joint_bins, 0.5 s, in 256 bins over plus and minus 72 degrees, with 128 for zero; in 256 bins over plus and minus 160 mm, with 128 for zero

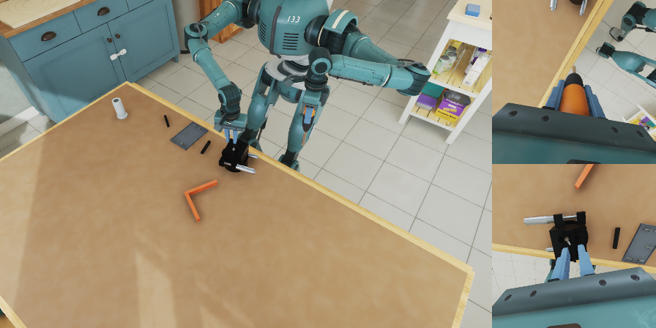R joints 89 -1 -101 67 -87 80 44, 489 61 146, 0 -1 -100, 41 -91 0, 17. L joints 96 72 -79 125 -79 102 -15, 351 290 293, 0 0 -100, -94 -34 0, 35. Torso joints 404. Base. Camera 1122 616 1019, -50 -39 -77, -61 79 0

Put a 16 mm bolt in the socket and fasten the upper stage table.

126 124 128 122 128 127 116 35 128 128 128 128 128 128 128 60 128 128 128 128
